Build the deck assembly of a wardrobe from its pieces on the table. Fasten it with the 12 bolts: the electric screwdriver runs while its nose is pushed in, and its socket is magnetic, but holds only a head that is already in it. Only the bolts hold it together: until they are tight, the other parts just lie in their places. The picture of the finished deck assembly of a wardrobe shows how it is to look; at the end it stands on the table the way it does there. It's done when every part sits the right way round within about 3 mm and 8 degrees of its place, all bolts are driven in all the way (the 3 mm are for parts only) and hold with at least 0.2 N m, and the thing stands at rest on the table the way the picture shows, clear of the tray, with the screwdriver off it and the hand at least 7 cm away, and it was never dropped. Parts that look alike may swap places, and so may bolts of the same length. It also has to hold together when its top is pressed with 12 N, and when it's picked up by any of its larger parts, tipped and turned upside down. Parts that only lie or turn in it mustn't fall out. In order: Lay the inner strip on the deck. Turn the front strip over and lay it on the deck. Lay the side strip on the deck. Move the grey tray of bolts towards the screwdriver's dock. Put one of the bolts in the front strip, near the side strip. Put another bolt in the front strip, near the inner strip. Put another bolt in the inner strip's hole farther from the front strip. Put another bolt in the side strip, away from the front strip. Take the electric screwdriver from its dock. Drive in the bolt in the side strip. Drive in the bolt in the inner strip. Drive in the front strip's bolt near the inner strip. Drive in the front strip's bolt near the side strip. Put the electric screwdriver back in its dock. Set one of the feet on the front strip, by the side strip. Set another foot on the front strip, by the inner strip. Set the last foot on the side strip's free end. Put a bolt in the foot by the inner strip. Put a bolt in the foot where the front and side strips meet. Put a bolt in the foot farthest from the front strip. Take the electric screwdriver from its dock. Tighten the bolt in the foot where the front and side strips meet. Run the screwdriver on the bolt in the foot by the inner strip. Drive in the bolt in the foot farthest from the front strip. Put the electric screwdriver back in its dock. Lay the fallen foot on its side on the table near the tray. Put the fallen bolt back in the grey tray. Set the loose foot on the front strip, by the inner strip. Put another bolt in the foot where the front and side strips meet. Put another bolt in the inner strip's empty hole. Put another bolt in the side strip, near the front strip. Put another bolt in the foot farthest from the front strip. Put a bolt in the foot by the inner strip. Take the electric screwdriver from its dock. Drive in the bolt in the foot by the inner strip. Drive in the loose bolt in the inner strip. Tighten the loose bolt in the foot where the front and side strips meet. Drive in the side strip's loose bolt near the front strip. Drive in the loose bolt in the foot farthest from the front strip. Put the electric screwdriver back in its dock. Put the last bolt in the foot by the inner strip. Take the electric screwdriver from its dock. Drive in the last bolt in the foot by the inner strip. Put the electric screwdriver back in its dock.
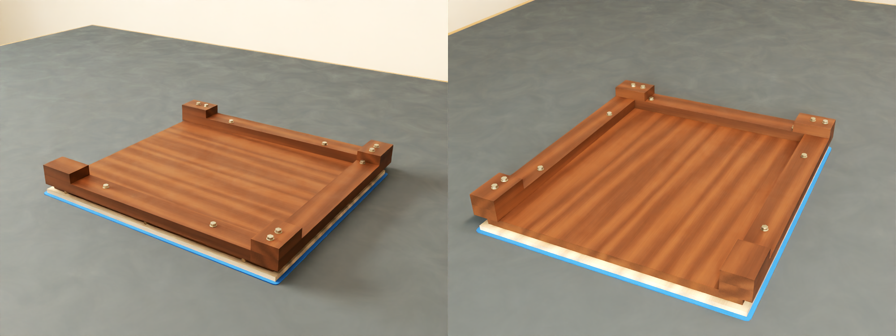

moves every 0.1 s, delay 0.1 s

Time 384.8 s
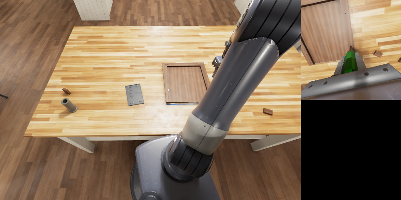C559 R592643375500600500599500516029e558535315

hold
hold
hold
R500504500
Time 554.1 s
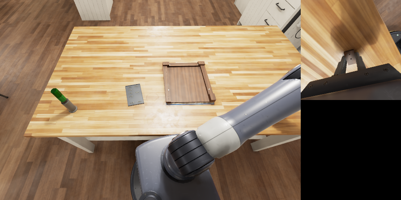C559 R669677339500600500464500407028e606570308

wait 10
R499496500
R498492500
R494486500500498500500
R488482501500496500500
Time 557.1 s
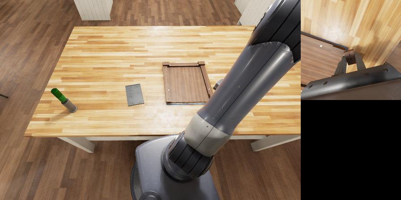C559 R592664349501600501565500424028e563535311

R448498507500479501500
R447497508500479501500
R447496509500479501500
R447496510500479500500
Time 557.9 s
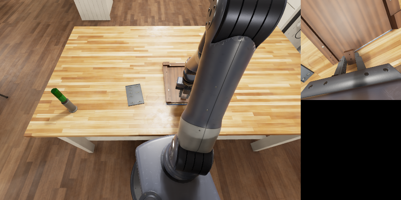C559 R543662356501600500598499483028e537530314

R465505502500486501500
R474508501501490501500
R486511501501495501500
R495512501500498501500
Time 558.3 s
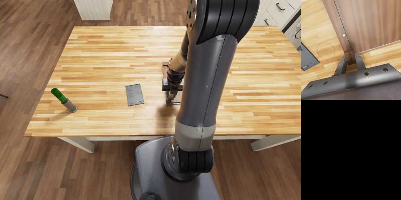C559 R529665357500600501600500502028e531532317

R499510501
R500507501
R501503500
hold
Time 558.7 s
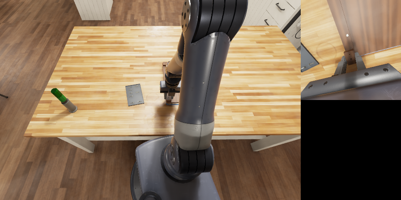C559 R528669357500600501600500503028e531534320

hold
hold
hold
R500500500
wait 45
R501501500
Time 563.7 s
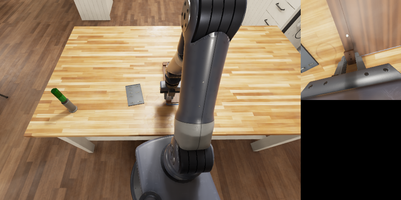C559 R529669357500600501600500503028e531534320

R501503500
R501504500
R500504500
R500503500
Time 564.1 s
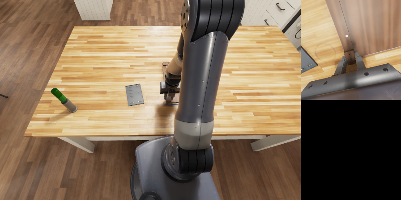C559 R529670357500600500600500503028e531535321

R500502500
R500502500499500500500
hold
hold
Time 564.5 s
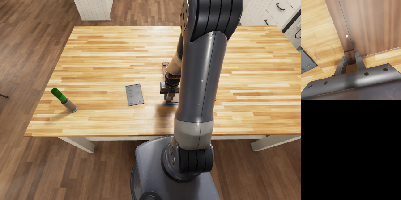C559 R529671358500600500600500503028e531535322

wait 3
R500501500500500500515
R499501500500500500511
R499500500
hold
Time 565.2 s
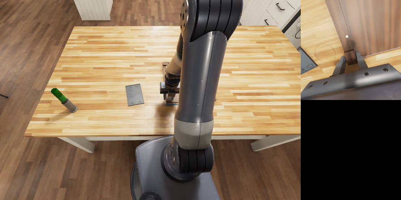C559 R528671358500600500600500502039e530535322

R500498499
R501496499
R501493500500500500515
R501489500
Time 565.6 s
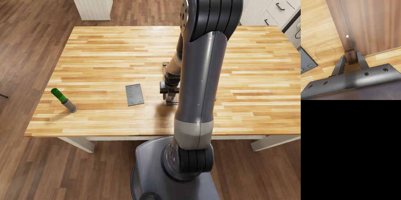C559 R529670358500600500600500503039e531534321

R501485499500500500524
R501482499
R501481499
R501482500
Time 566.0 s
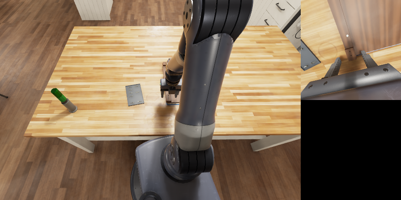C559 R529664358500600500600500503067e531532316

R501484501
R500488501
R500492500
hold
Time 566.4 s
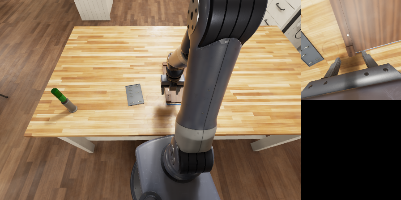C559 R529657358500600500600500503067e531528310

hold
hold
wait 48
R500499499500500500491
R498500500499502501500
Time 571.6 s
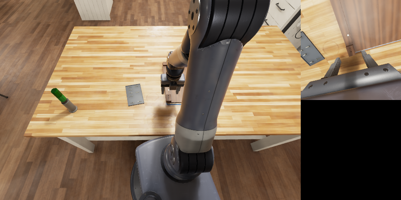C559 R529656358500600500600500503067e532528310

R494502500497505502483
R487505502493511505500
R479507502489516508489
R472508504486521510500
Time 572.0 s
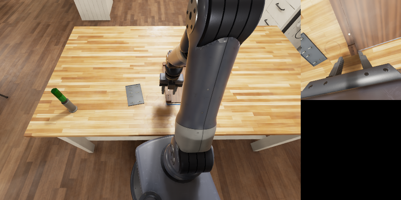C559 R526657358496600495600504494049e531530313

R468509504485524512489
R465509506483527513500
R465508507482527513490
R465505507482528514500
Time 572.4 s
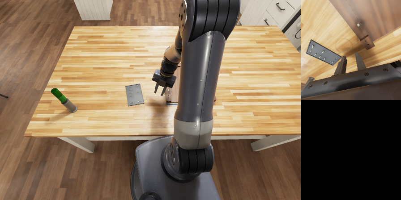C559 R512661360475594477590514458029e530537325

R467502507483528514491
R467504507483528514500
R467508508483527513500
R470510508485525512500
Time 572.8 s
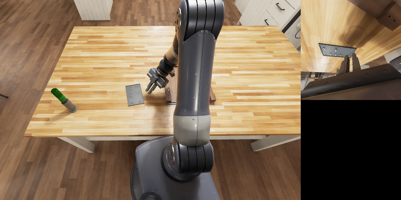C559 R497663364446579470561512422011e531546335

R475511507488521510500
R482509505491516508500
R489506504494510505500
R495503502497505502500
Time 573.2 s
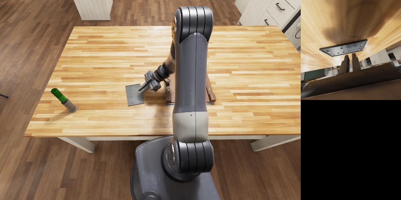C559 R485668367426563477531501405011e530556344

hold
hold
hold
hold
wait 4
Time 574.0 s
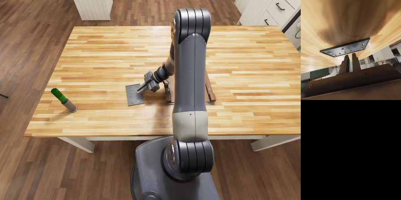C559 R484669368425562478529500404011e530556344

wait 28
R500500499
R496501498500500501500
R490502497
R484504496
R480506494500499500500
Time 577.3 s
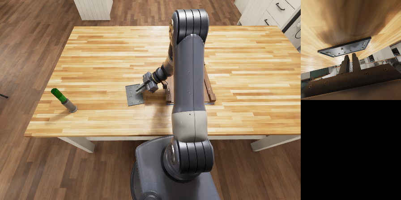C559 R481670367424561478529500404011e529557345

R482506493
R487506493
R492507495
R497507498
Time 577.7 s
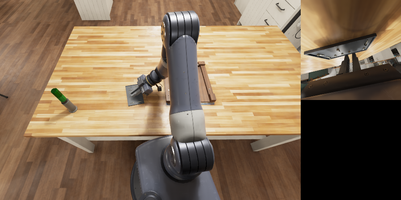C559 R474673364425561477529500404011e523559345

R500505500
R500504499
hold
hold
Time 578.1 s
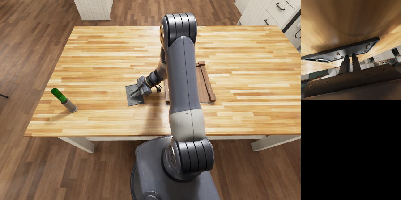C559 R473675364424561477529500404011e522561347

R501500500500500500489
hold
R500500499
hold
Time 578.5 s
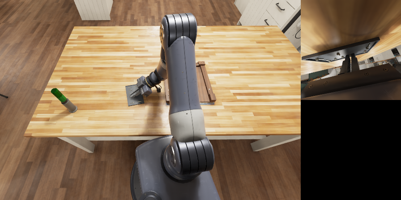C559 R473675364424561477529500404006e522561347

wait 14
R500498499
R501495500
R506490502502499499500
R512486505504498499500
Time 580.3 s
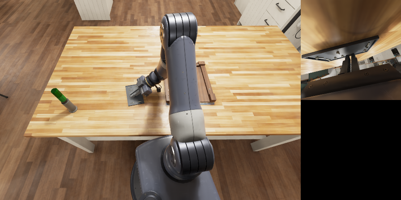C559 R474674365425562477530500404006e522560346

R520484509508497497500
R529484514512496495500
R538485519515494494500
R546486523517493493500
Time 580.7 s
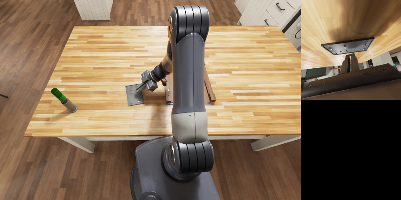C559 R484667370429568482535512407006e527553342

R549489527518492492500
R548492529518492491500
R548495527518492490500
R549498525518492489500
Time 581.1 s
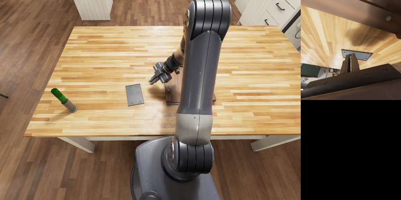C559 R505663382440580495548531418006e536547337

R550501524517491488500
R551501525517491488500
R552501524517491487500
R553500524516491486500
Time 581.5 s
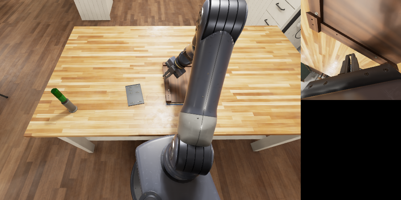C559 R527663393454588510564541435006e544546335

R551500525515491485500
R549499525514491485500
R549498525514491484500
R551497525513491484500
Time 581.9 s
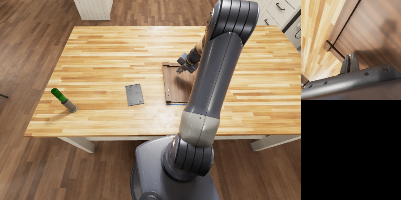C559 R552663405473593527582536457006e551547334

R550497525512491483500
R549497526511491482500
R550495527511491482500
R549493527510491482500
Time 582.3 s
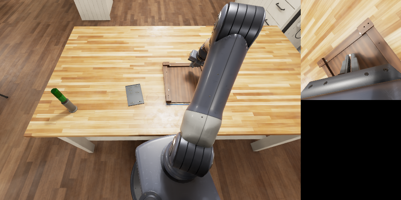C559 R571662416490592539594522472006e555549335

R544495524508492483500
R538500520507494485500
R526503513505496489500
R516505507503497493500
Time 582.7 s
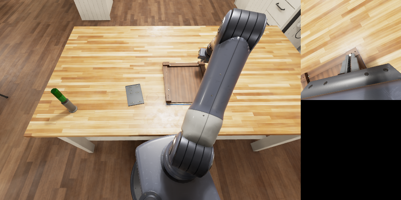C559 R590661426507587549599500485006e561555338

R507505503502498496500
R501505499
hold
hold
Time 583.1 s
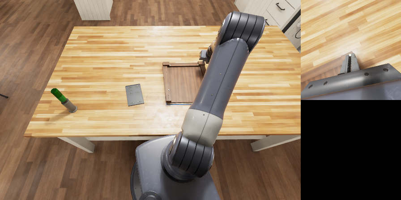C559 R592663427509586551599497487006e562556339

hold
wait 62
R500501499
R500502499
R500503499
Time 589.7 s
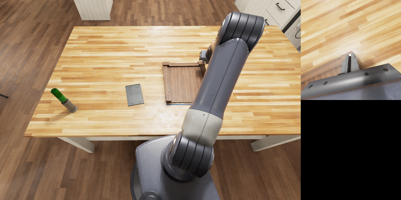C559 R592664427509586551599497487006e562557339

hold
R500501500
hold
R500501499
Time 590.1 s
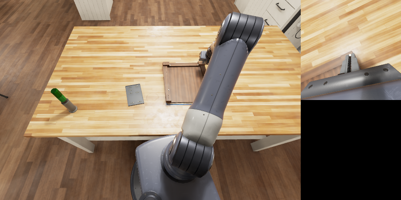C559 R592665427509586551599497487006e562557339

hold
R499501499
R499501499
hold
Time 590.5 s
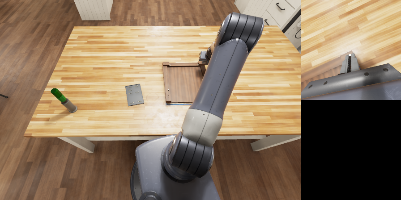C559 R592665427509586551599497487006e562557339

hold
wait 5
R501501500
R501502500
R500502499
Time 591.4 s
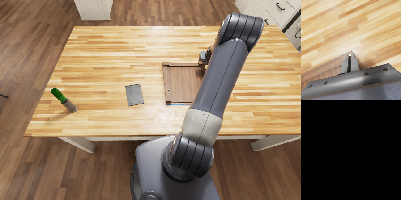C559 R592666427509586551599497487006e562558340

R500501499
hold
R500500499500500500514
R500499499500500500505
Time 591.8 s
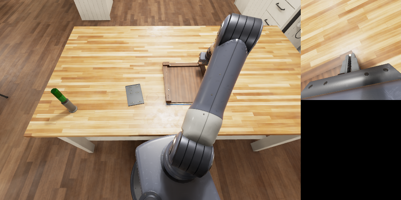C559 R592667427509586551599497487006e562558340

hold
hold
hold
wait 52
R500497499
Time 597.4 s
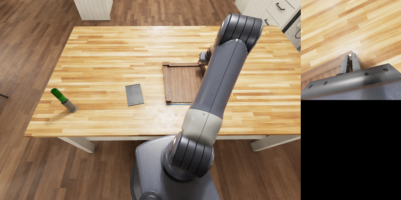C559 R592667427509586551599497487011e562558340

R499495499
R496492497500501502500
R491489495499503504500
R482489491497505508500
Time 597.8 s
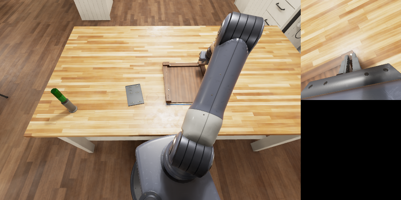C559 R591664426508586550599499485011e562557339

R473490486495507512500
R465493480493509516500
R459495477491511519500
R454498475489513520500
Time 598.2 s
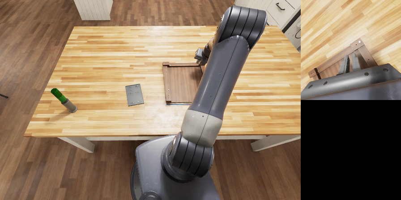C559 R578661419496591542595517473011e558552336

R454499476488513520500
R453500476488513520500
R453501475487514520500
R452502474486513519500
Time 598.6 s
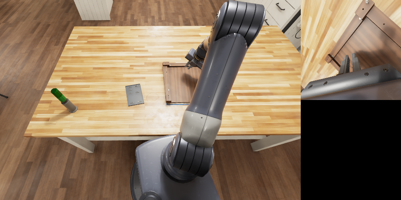C559 R555661407473593527576537447011e553547334

R452502473485513518500
R452501473484513518500
R452499473484513517500
R452498473483512516500
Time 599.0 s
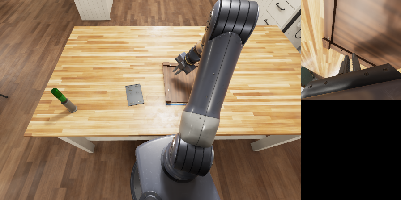C559 R537661397456588514556540427011e550546334

R453497473483512516500
R453500473482512515500
R454504474482512514500
R456509474482511514500
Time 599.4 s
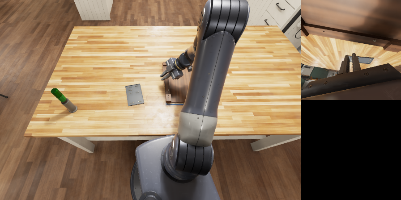C559 R516661386439579502533528410011e545546335

R459512475482510513500
R465513480484509511500
R469513483486507509500
R477510488491505506500
